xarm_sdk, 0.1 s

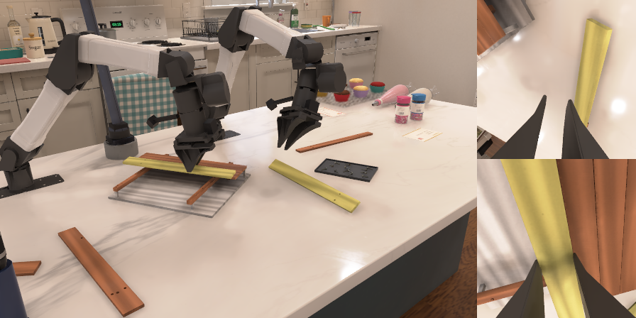R 360 41 827, 7 20 -98, -51 85 14, 31. L 437 277 844, 19 -50 -85, 26 86 -44, 20. Camera 1176 -420 1209, -75 55 -37, 60 80 -3
right.set_servo_cartesian([360.1, 40.8, 827.0, 171.9, 9.0, -150.5])
right.set_gripper_position(351)
left.set_servo_cartesian([437.5, 277.5, 843.7, -152.3, 16.8, 172.0])
left.set_gripper_position(227)

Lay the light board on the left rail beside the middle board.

right.set_servo_cartesian([359.9, 40.7, 824.8, 171.9, 9.0, -150.5])
right.set_gripper_position(314)
left.set_servo_cartesian([452.4, 292.4, 823.8, -144.0, 12.9, 179.9])
